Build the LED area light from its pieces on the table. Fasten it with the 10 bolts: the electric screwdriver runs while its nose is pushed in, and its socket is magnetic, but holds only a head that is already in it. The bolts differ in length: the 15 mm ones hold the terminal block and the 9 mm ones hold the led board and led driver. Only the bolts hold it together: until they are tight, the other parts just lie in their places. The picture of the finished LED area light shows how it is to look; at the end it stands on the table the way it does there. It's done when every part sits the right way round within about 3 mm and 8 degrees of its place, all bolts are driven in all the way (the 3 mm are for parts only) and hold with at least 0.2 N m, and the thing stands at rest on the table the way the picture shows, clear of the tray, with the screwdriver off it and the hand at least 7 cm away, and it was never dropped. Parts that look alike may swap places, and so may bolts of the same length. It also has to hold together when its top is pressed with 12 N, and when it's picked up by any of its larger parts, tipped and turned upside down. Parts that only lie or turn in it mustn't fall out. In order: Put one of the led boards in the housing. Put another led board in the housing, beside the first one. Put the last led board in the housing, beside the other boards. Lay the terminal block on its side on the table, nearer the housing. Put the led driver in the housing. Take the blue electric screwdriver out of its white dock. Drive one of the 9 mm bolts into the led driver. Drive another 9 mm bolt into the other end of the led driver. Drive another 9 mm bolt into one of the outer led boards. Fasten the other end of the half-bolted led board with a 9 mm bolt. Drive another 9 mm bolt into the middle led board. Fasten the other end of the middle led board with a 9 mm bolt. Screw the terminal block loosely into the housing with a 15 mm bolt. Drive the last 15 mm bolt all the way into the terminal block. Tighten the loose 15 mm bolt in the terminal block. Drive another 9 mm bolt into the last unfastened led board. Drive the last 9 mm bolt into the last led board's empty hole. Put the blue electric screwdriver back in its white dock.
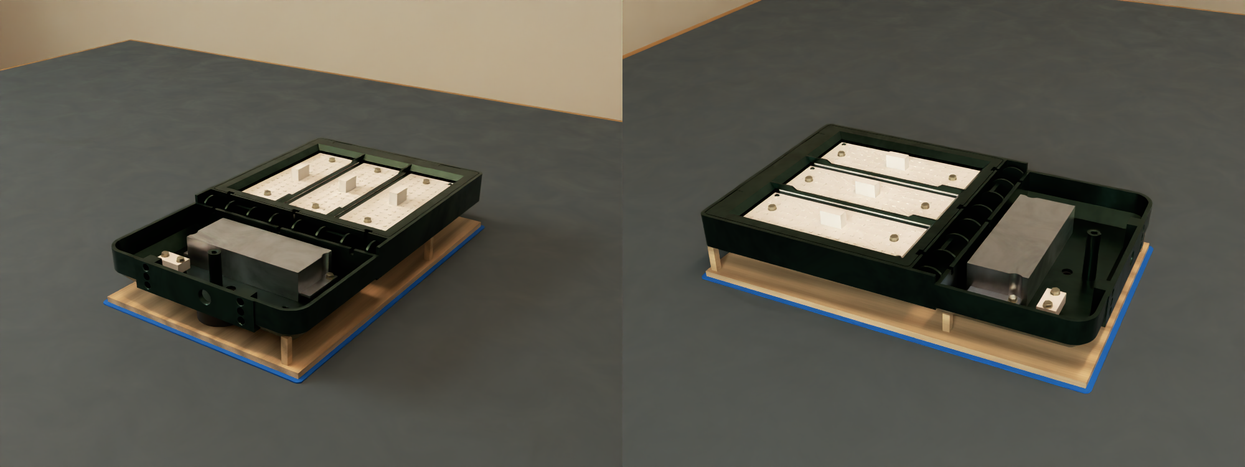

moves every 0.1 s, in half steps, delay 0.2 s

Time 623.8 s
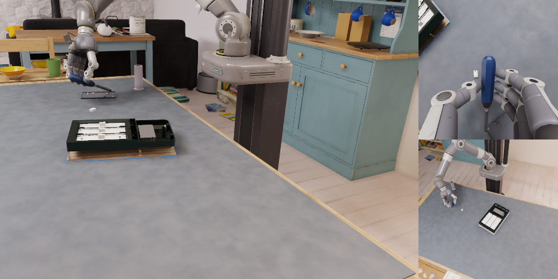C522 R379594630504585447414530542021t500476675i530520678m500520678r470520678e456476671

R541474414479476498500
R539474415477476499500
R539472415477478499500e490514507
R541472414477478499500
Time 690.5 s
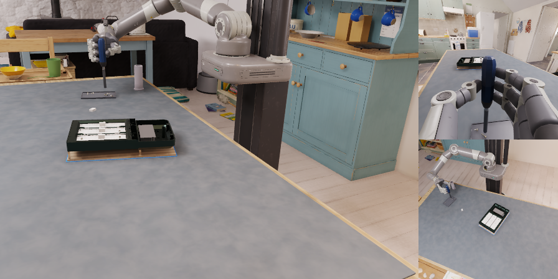C522 R388576666505517402400501495021t500476675i530520678m500520678r470520678e472509722

R485508463531542493500
R479510465530542489500
R474514470529542487500
R469516474529544487500
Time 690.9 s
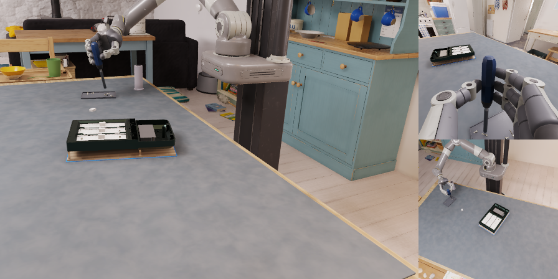C522 R385578658477538410403504526021t500476675i530520678m500520678r470520678e481487715

R466518479528544483500
R464520486528542481500
R462522491525542480500
R461522495523542478500
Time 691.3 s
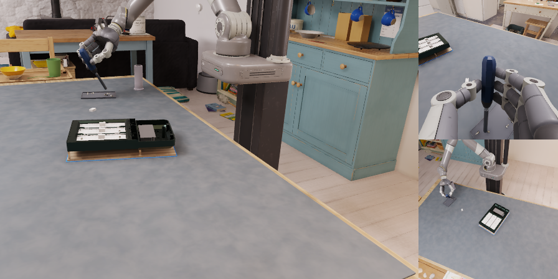C522 R378582653458559431417506556021t500476675i530520678m500520678r470520678e480472699

R461522501520540477500
R462522507518540478500e462480411
R463526515518538478500e460492418
R466530519516536476500
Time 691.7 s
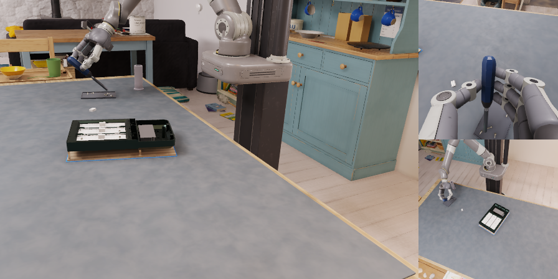C522 R370588653452575455439508579021t500476675i530520678m500520678r470520678e472466681

R467530523512536478500e451510423
R468532526511536476500e449520430
R476530530510532478500
R480524523509526481500
